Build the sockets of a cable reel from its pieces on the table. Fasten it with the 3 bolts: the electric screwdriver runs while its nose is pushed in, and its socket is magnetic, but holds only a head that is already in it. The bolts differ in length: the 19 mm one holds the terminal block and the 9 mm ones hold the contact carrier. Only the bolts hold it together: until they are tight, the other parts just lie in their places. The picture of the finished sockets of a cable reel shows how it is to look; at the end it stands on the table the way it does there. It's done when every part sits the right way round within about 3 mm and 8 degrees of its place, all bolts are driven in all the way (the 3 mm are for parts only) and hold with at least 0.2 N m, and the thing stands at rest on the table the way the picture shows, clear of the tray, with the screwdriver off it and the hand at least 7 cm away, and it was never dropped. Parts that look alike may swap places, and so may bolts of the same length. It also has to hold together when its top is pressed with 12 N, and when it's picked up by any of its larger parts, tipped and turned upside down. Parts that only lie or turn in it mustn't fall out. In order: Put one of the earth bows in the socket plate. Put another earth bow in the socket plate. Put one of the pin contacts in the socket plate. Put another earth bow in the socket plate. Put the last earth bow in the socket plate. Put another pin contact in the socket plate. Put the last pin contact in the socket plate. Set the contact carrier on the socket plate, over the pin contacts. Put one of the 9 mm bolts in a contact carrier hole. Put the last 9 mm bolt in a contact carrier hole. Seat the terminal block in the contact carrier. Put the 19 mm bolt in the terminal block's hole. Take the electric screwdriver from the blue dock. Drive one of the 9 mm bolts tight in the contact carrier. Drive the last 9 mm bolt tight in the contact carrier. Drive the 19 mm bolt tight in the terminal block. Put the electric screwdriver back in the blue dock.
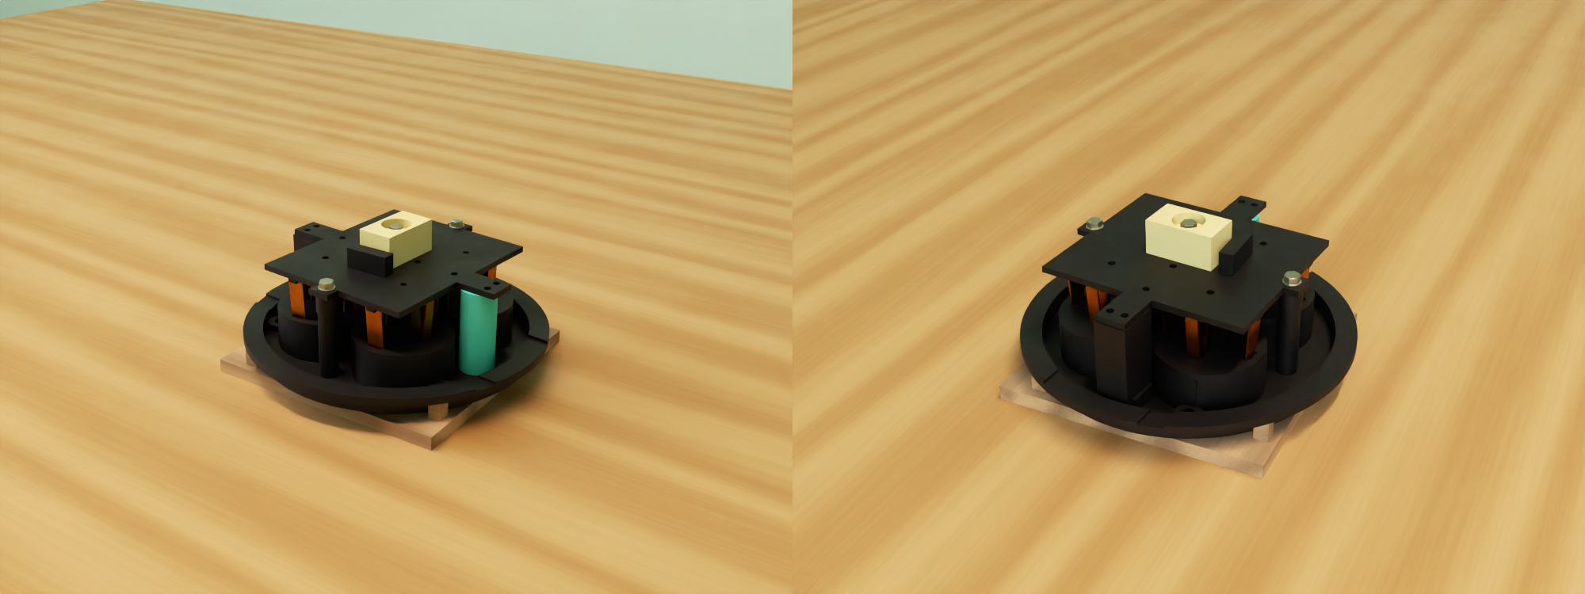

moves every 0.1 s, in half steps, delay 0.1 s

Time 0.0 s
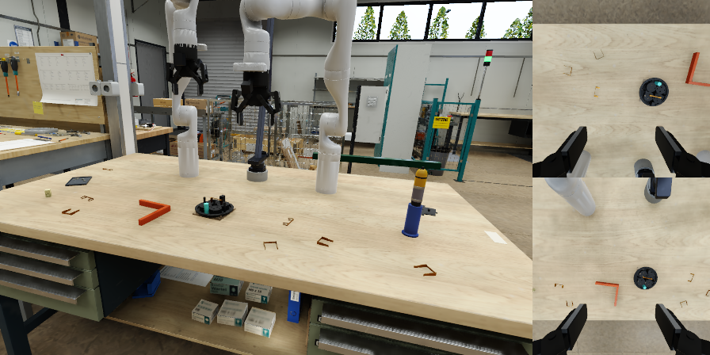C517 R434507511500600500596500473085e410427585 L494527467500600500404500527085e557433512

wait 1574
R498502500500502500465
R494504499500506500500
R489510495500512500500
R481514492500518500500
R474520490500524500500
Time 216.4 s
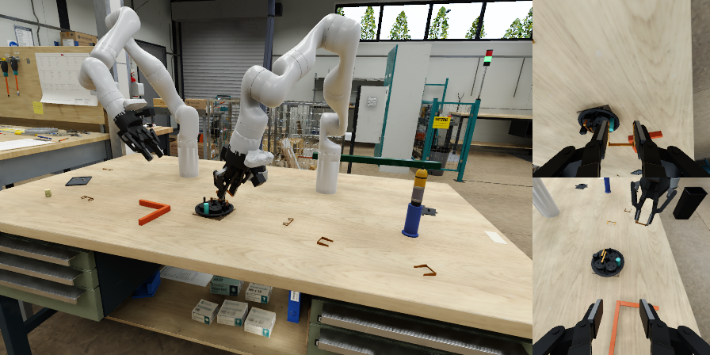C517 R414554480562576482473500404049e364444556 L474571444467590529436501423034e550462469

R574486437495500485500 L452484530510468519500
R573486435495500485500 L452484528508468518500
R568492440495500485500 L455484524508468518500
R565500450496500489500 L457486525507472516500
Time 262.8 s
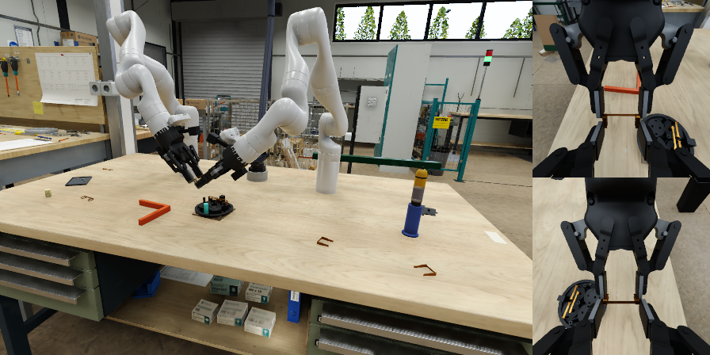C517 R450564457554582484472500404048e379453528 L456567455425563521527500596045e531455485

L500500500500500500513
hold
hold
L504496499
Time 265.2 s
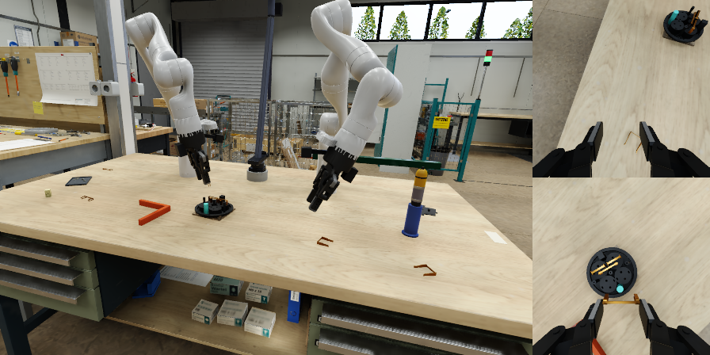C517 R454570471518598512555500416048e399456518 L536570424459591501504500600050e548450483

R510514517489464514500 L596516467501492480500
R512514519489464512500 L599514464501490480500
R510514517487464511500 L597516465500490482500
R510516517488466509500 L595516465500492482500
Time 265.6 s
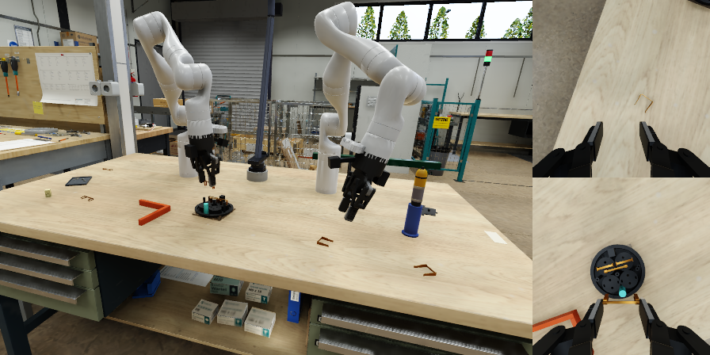C517 R456573474507599508575500434048e405455519 L556573417472596499498500600050e550454478

R510520517488470507500 L595518463500492482500e504532464
R507528512490476506500 L593516462501492480500
R504536509493484504500 L597518463501490480500
R501538504497492503500 L596514461500490482500
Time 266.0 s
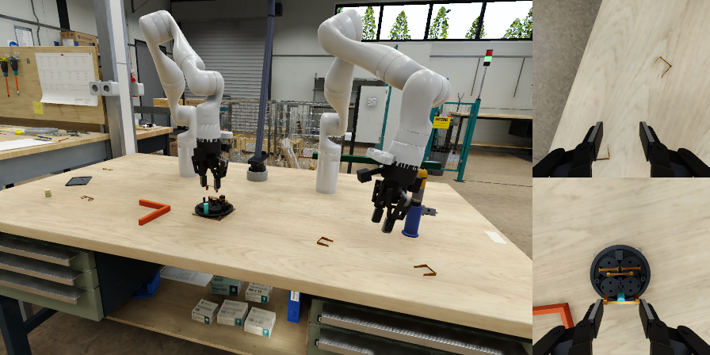C517 R458578477501600501587500450048e409453520 L576577409485599499492500600050e552460470

R500528502 L595514463502490482500
R498516500 L582522468502492484500
L563540476501494486500
L542554485500496490500
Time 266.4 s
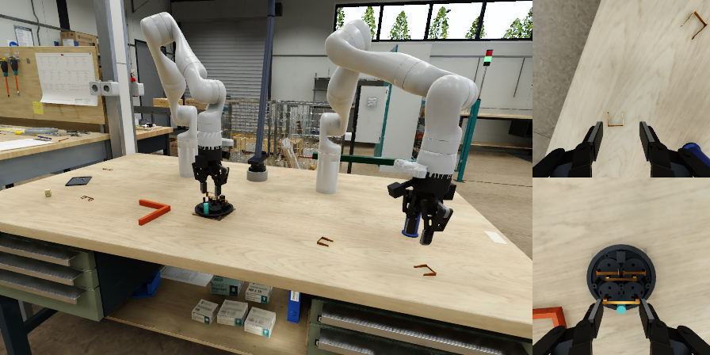C517 R458583477500600500588500452048e411455518 L594581402497600500485500599050e556468463

L519552490
L506540493
R500500500 L500528498
L500516500
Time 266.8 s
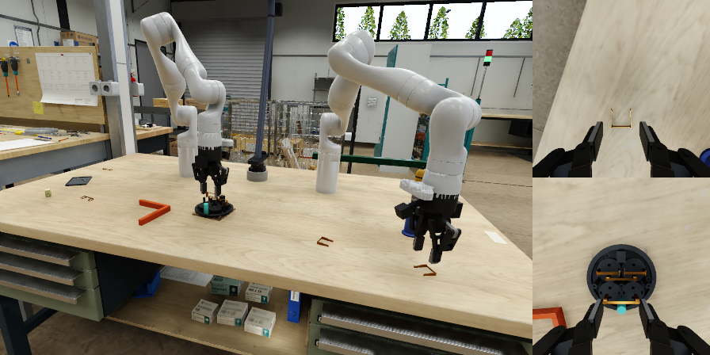C517 R458583477500600500588500452048e411455518 L599590400500600500484500599050e558475457

hold
hold
hold
hold
hold
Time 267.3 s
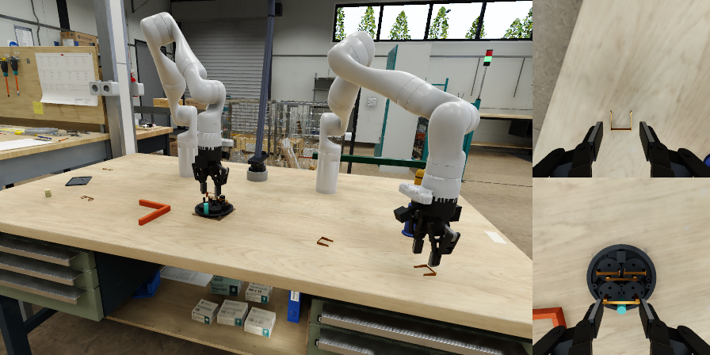C517 R458583477500600500588500452048e411455518 L598592400500600500484501599050e558476457

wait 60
R500502500
R500510500
R500520500
R500528500
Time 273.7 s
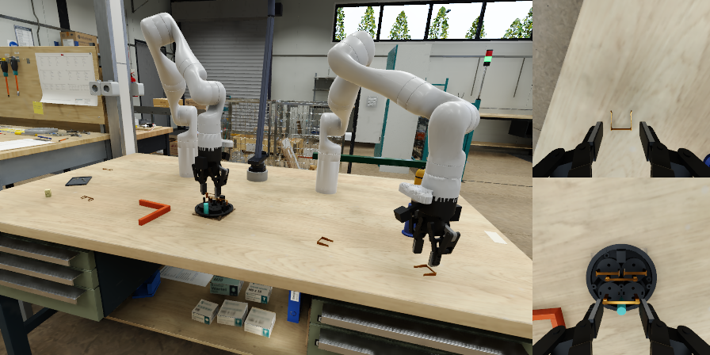C517 R458585477500600500588500452048e411455517 L598592400500600499484501599050e557476457

R500528498
R500522500
R500514500500500502500
hold
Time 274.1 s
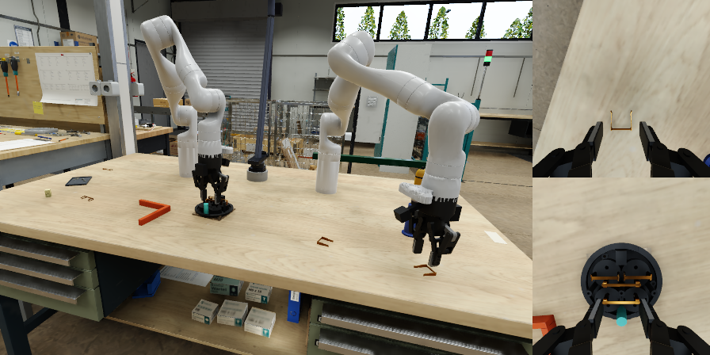C517 R458590477500600500588500452048e412458515 L598592400500600499484501599050e557476457

R500502500
hold
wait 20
R500500500500500500514
R500500500500500500506
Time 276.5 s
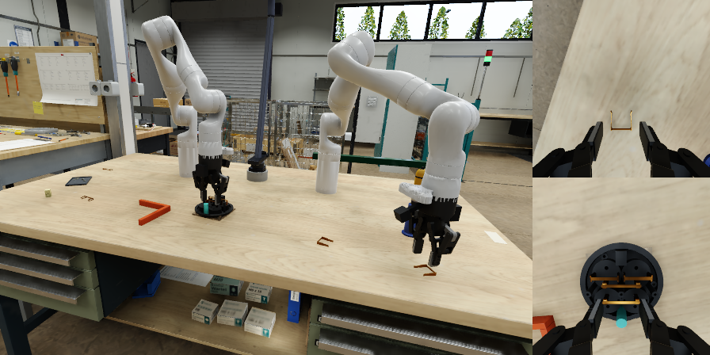C517 R458590477499600500588501452048e413458515 L598592400500600499484501599050e557476457

hold
hold
hold
hold
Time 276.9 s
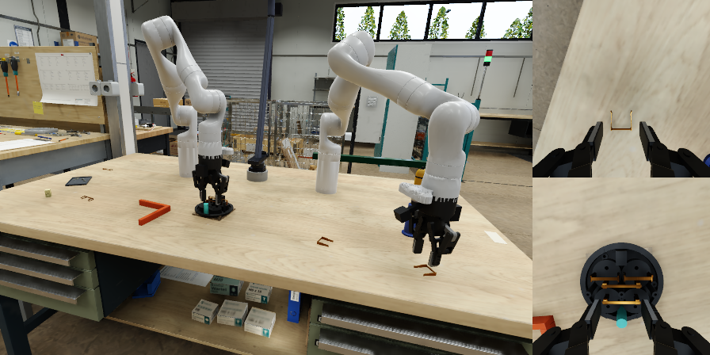C517 R457590477499600500588501452055e413458515 L598592400500600499484501599050e557476457

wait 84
L500502500
R500492500 L500510500
R500482500 L500522500
R500466498 L500532502500498502500
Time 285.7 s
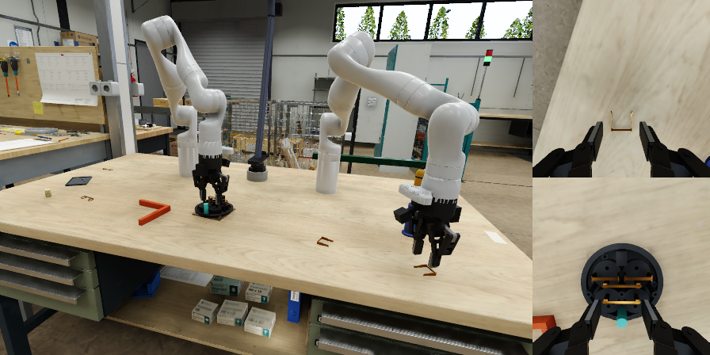C517 R458589477499600500588501452055e413458515 L598593400500600499484501599050e558476457

R502460500 L500534500
R502456500 L502530500
R502460500 L500520500500500500460
R498472500 L500508500500500500460
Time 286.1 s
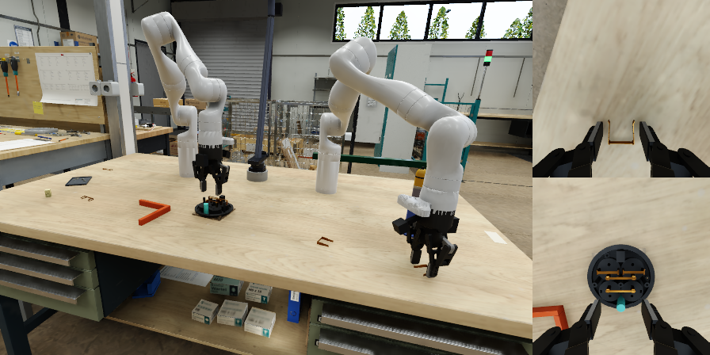C517 R458581477499600500588501452055e411455518 L598600400499600499483501599050e558480455

R498482500 L498502500500500500460
L498502500500500500465
hold
hold
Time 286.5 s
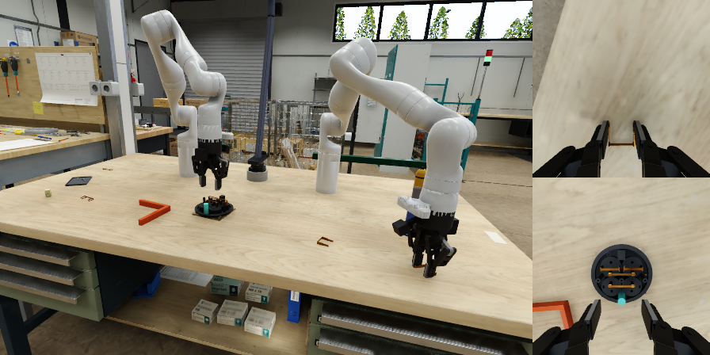C517 R458578477499600500588501452055e411453520 L599600400500600499483501599034e558480454

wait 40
L500500500
L500492500
L500480502
L500456500
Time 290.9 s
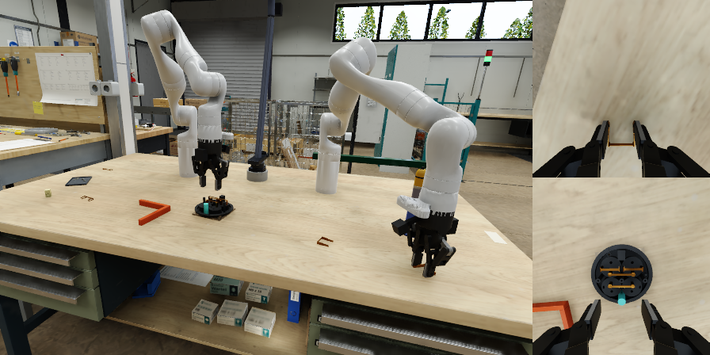C517 R458578477499600500588501452055e411453520 L598599400499600499483500599034e558480454

L498438501500502500500e489470520
L484428507500512500500
L468430515500524500500
L455452518500532500500
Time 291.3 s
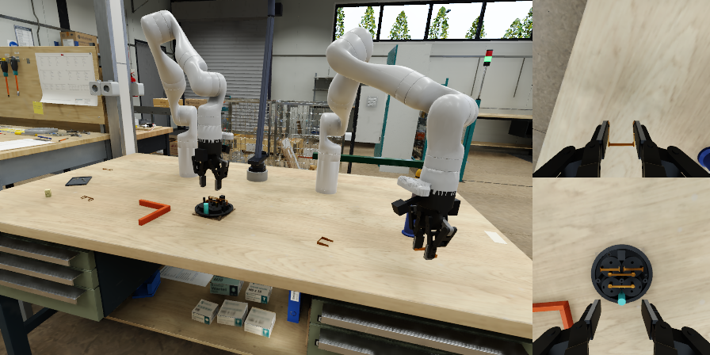C517 R458578477499600500588501452055e411453520 L596587401499600499489501599034e557474458

L448478519502536499500
L446494520502538499500
L444492518500540500500
L446492520500538500500
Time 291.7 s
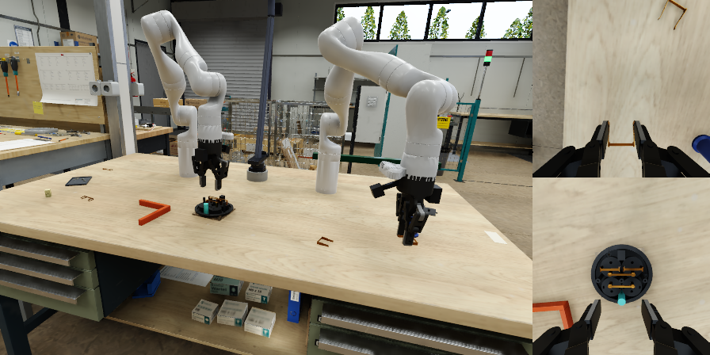C517 R458578477499600500588501452055e411453520 L585581405500600499516501599034e552466465

L444494522500538500500
L444492522500538500500
L448490521500540500500
L448492521502540500500
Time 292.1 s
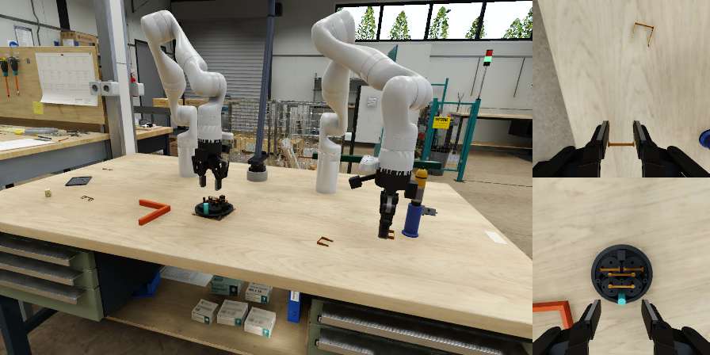C517 R458578477499600500588501452055e411453520 L574580409499600499543501590034e547461471

L446492518500538500500
L448494519500538500500
L448494521500538500500
L448494521500538500500
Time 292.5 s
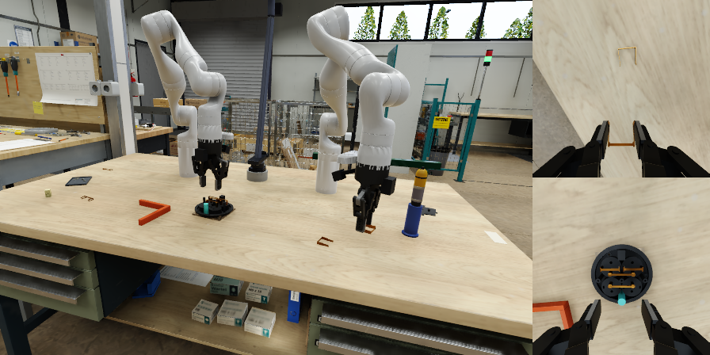C517 R458578477499600500588501452055e411453520 L563578414499600500567501575034e544457476

L444494522500540500500
L445494522500540500500
L447494523500538500500e480488524
L446492520500538500500
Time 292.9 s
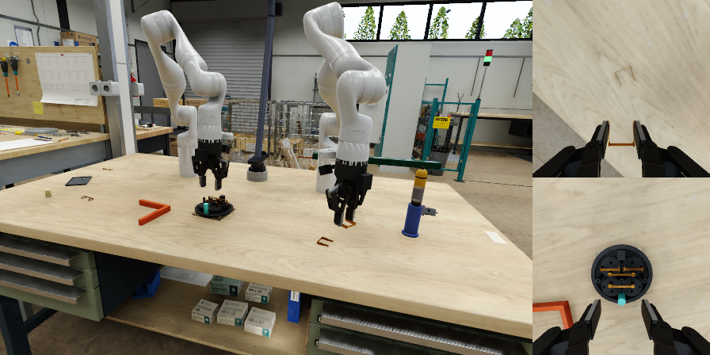C517 R458578477499600500588501452055e411453520 L552577418499600500585501553034e542453481

L444494520500538500500
L444496520500540500500
L444494522500540500500
L445492522500538500500
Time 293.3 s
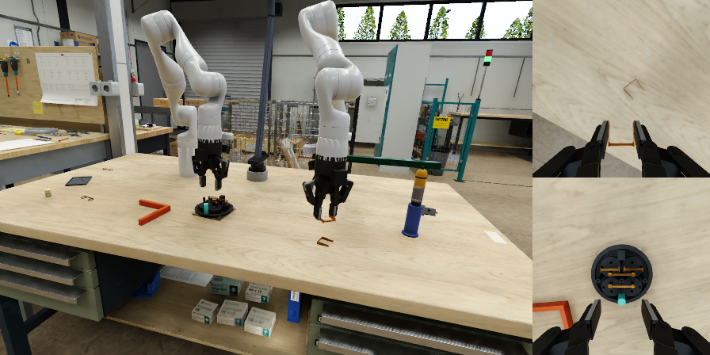C517 R458578477499600500588501452055e411453520 L540576422499600500596501526034e538451486

L445492522500538500500
L450494521500538500500
R500500500500500500495 L446494520500540500500
R498498500502502499500 L448494521500540500500
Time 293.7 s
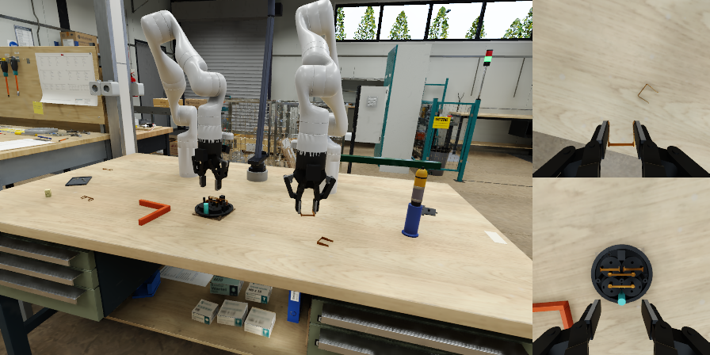C517 R458578477499600500588501452055e411453520 L529575427499600500600501498034e536449490

R497494497502506499500 L448492519498538500500
R491490494507512496500 L448492519498538501500
R489486495510516494500 L446494520498538501500
R483484492512524491500 L445494522496538501500
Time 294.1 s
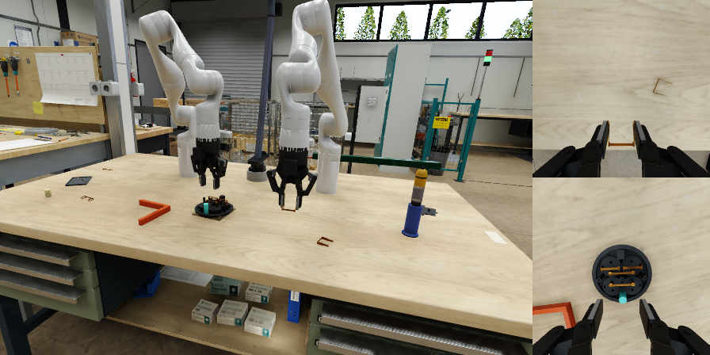C517 R456576476501600503585501447050e409453520 L518573431499600499595501470034e535447493

R486480490515528489500 L445492522493538503500
R480478487515532487500e466508494 L448492521493538504500
R482478488516532485500 L448492521493538504500
R480480487514532485500 L448494521492538506500
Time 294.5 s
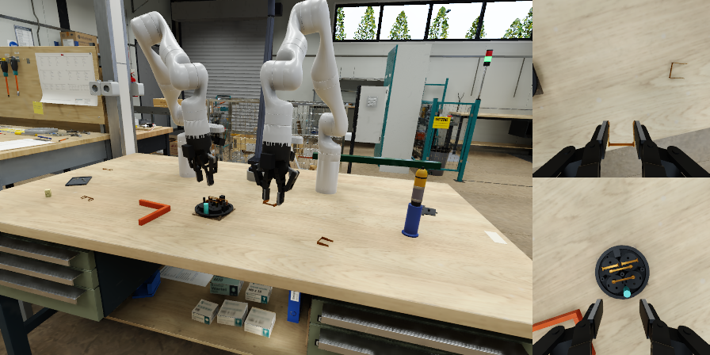C517 R453572475511599512572501431050e403455519 L507572436497600495584500445034e534445497

R480480487514532483500 L446492518492538508500
R483478486512532482500 L448492519492538508500
R481478485512532482500 L450494519491536510500
R483476486510530482500 L449492517491536512500
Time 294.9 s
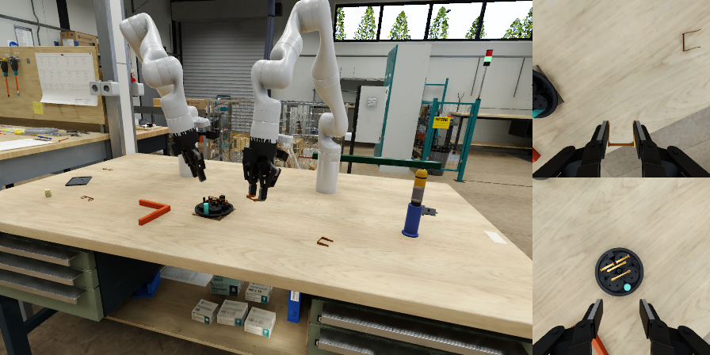C517 R449567472526595517554500416050e394456519 L496570440490599491565500424034e535443500

R478478487510530482500 L449492517491536512500
R480478487509532480500 L448492519492536515500
R480478487507532479500 L448492519492534517500
R479478485507532481500 L451492517494534517500
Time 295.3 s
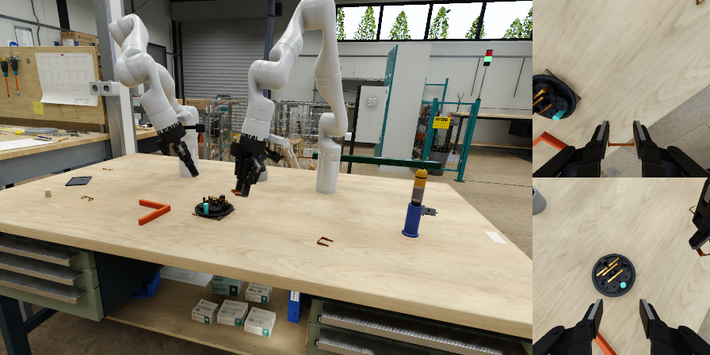C517 R445563469542589515534500406050e384457521 L485569443478597489543500410034e539442501

R481478483505530481500 L452494520495534519500
R481478485503530478500 L453494518495534519500
R480478487503532478500 L453494518497534522500
R480478487501532480500 L455494518497532522500e536514461
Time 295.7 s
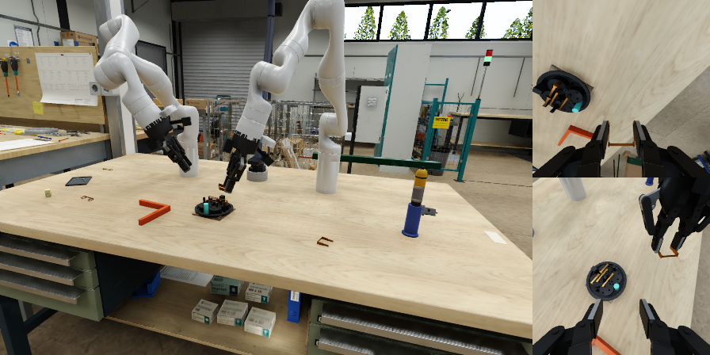C517 R441558466557582507512500401050e374457526 L475567447463593493519500402034e545442497

R480476487499532479500 L457496517499532522500
R478476487499532479500 L454494520500532525500
R481476485499532479500 L455494516502532525500
R493484484496528481500 L459494515503530523500
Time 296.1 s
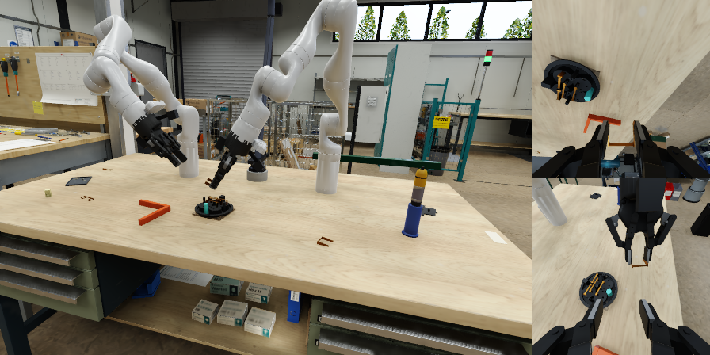C517 R438553463568573492489500401050e365456534 L465566451449586502496499400034e553445488

R502498484496524483500 L462496514504526519500
R516512485498516489500 L469496511505522515500
R524522487499508494500 L475498511505518514500
R527522492 L484498507504512511500
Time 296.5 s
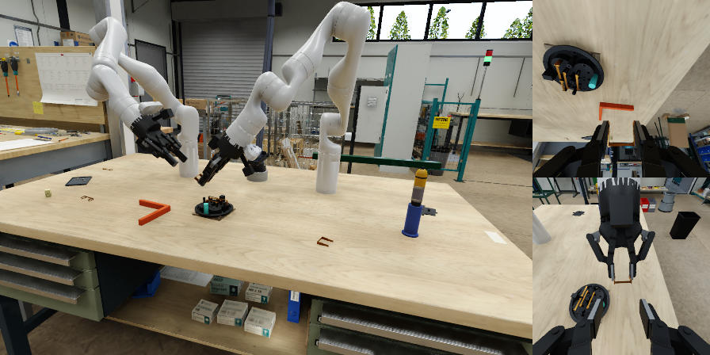C517 R439553459573566480474500403050e358457538 L458565454440579514478500403034e559453477

R517518496 L491500504503506507500
R509506496
L498500500500502500500
hold
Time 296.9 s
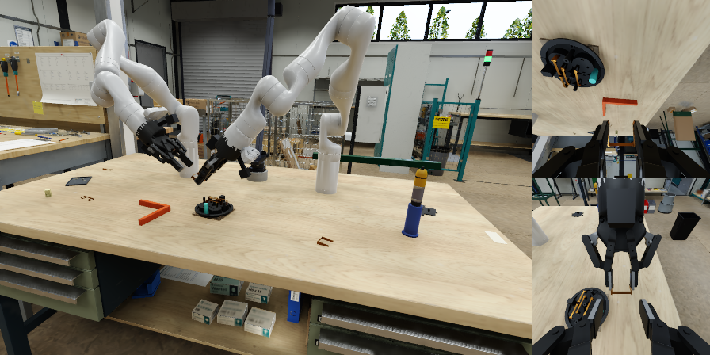C517 R442556459573565480474500404050e358460534 L456565455437576517473500404034e561457472

R500500500500502500500
hold
hold
hold
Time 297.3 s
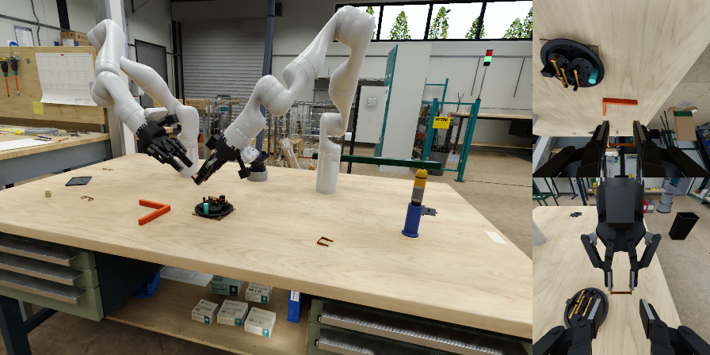C517 R442556459573565479473500404050e358460535 L456565455437576518473500404034e560457472

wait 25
R504504499
R511510498500500502500
R522518495501500504500
R527522492501500504500
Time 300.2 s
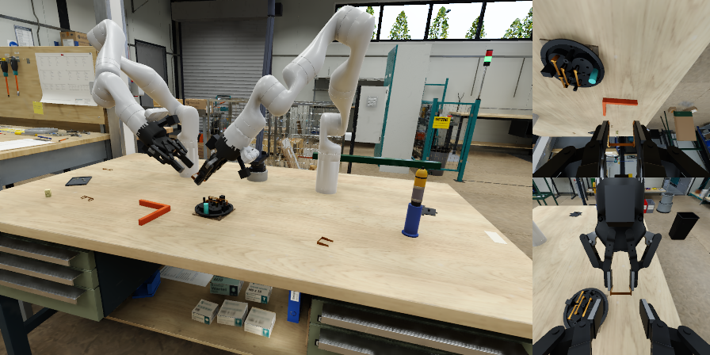C517 R443557458573565480473500404050e358460534 L456565455437576518473500404034e560457472

R527520492501500504500
R518514494
R511506496500500502500
hold
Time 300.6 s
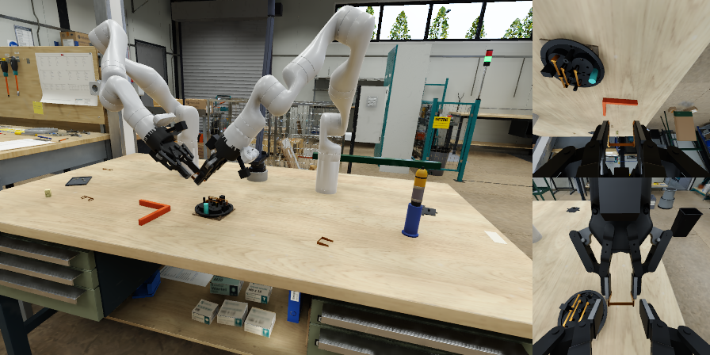C517 R448561457571567480473500404050e362461530 L456565455437576518473500404034e560457472

hold
R500498500500500500460
R500498500500500500460
R498500500500500500460
R498500500500500500460
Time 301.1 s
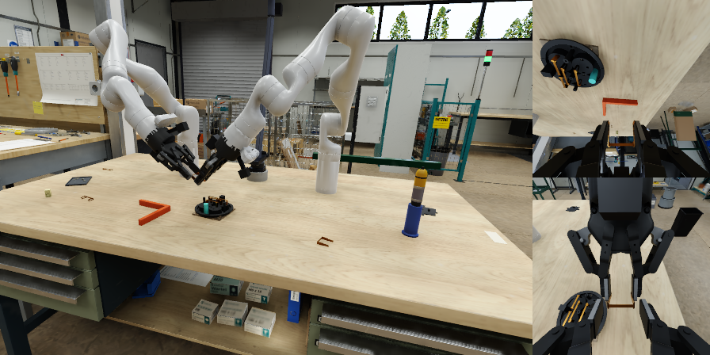C517 R449561457571568480473500404044e363461529 L456565455437576518473500404034e561457472

R500500500500500500490
R500500500500500500490
R500500500500500500490
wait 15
L500500500500500500514
L500500500500500500513
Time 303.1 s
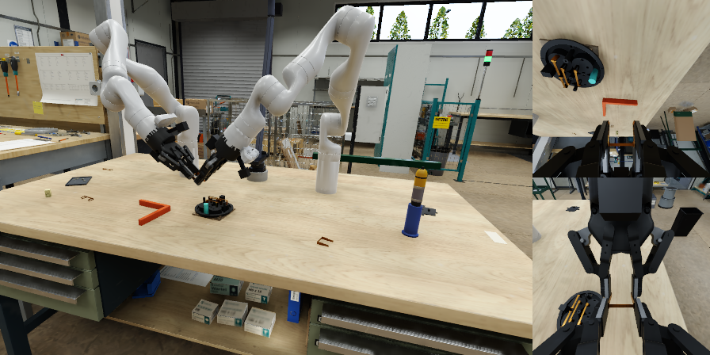C517 R449561457571568480473500404035e363461529 L456565455437576518473500404034e560457472

hold
hold
L502498499
L509492498
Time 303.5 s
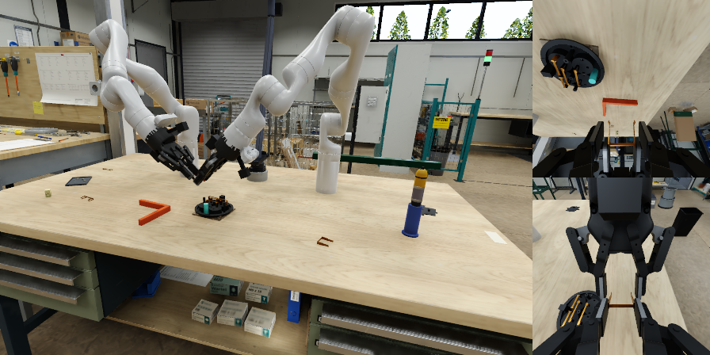C517 R448561457571568480473500404035e363461529 L456565455437576518473500404047e560457472

R498498500 L516482493
R493492503 L529466492
R487486503500498502500 L544458490500502498506
R484482508500494502500 L568466483498504491500
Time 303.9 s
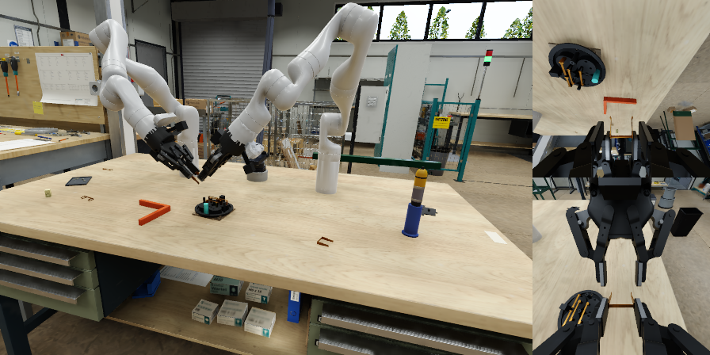C517 R448560457571568480473500404035e362461530 L460560454437576517473500404047e563454474

R485486511499488504500 L587488479497508485500
R493496511498480508500 L598508476494510480495
R505506512500472510500 L598524476493510478500
R516512512499466512500 L598532478493512478500e501490513
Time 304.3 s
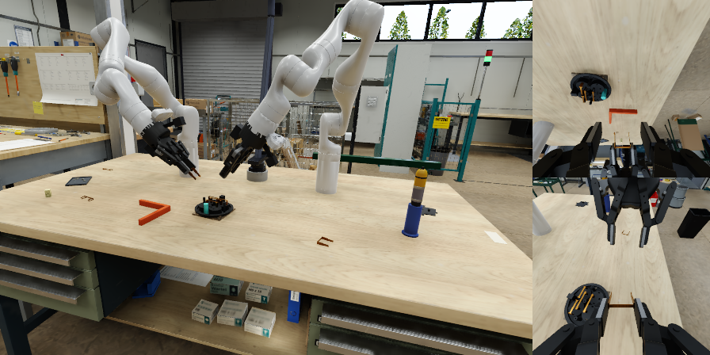C517 R445558459570570487484498401035e363459531 L478558449447583518468500405049e569449480

R517514514499464514500 L600536478493512478500
R517514514497464514500 L598534476491512477500
R515514514495466513500e538508468 L598534476491512475500
R513514513495466513500 L599534474489510475500
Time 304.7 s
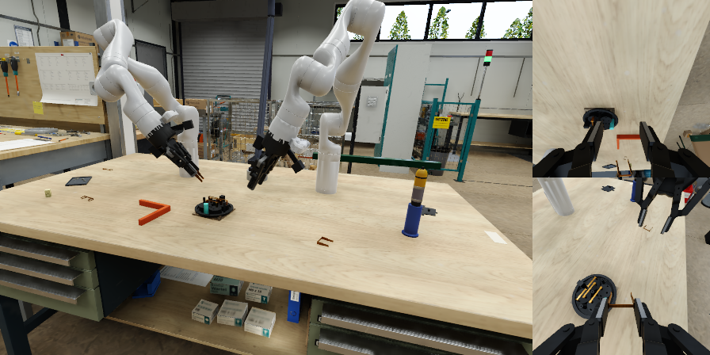C517 R448561462564577502509496401035e369461524 L499565445462591516460499408050e570448482

R515514514495464513500 L597532474489510477500
R514514511493464511500 L596530475489512477500
R516514512491464510500 L599530474489512477500
R518514512491466510500 L597530474489512479500
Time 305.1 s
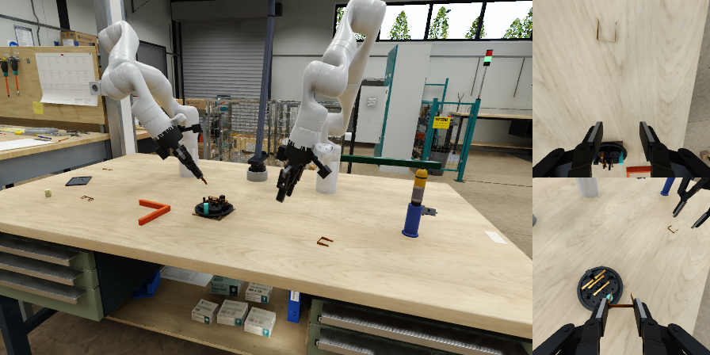C517 R451564465556582514534493406035e376463518 L519571439478597512453500412050e571447483

R518514512491466510500 L599530472487510478500
R514514511491466510500 L597528474487510478500
R513514513489464510500 L590532474489510479500
R516514512488464507500 L573544480490508483500
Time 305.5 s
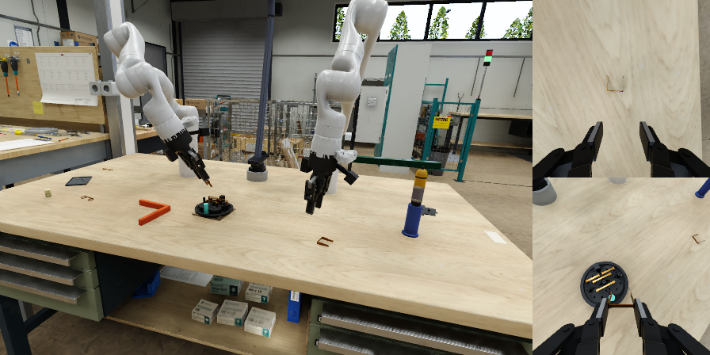C517 R454567467545587521557490419035e383465514 L539577433493600504446500416050e572446484

R516514512488466507500 L548556489493506488500
R514514511488466507500 L522556495
R516514512488466505500 L504548499
R512518511488470505500 L500534500
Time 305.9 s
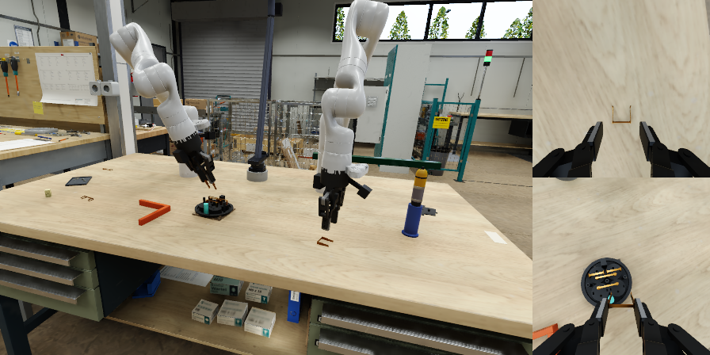C517 R457570470535591524576487437035e389466511 L548588431500600500443500418050e572449480

R510524509491476504500 L500520502
R507534506493484503500
R503538503498490501500
R500530502
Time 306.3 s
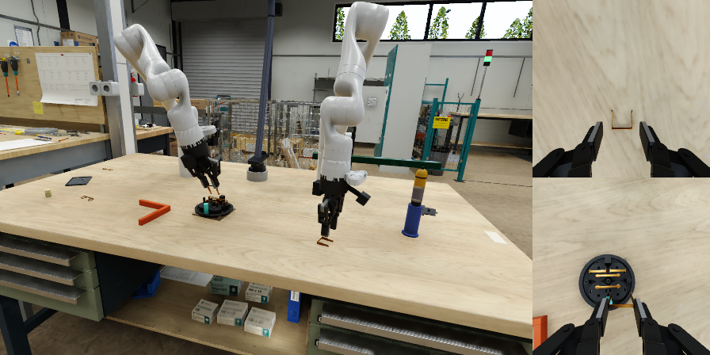C517 R459576471529593524586486451035e392467509 L548592431500600500443500418050e571452477

R498516500 L500500500
R498506500
hold
R500500500
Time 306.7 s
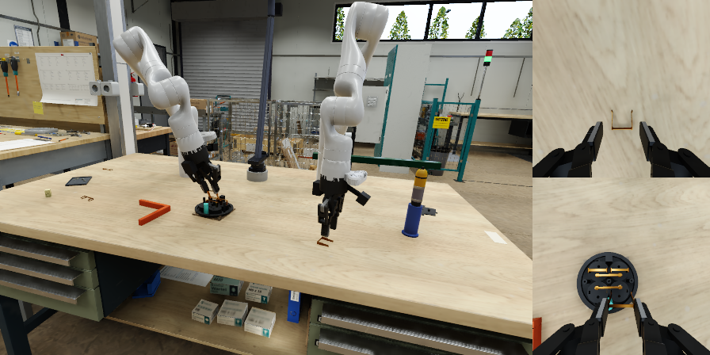C517 R459579471529593524586486451035e393469507 L548592431500600500443500418050e571452477

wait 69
R500504500
R500510500
R500520502
R500526502
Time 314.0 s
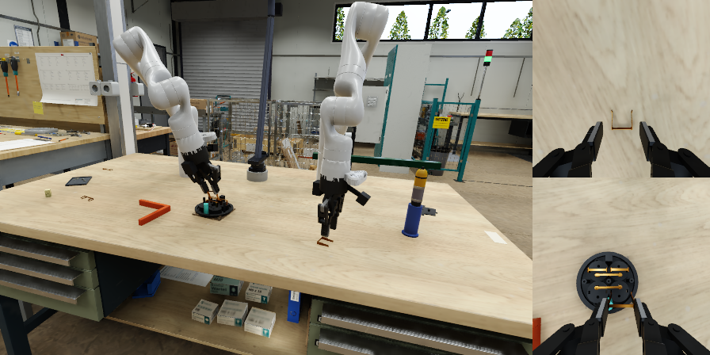C517 R459580471529593524586486451035e393470507 L548592431500600500443500418050e571452477

R500526500
R500520500499502498500
R502512499
R500508500500500500500
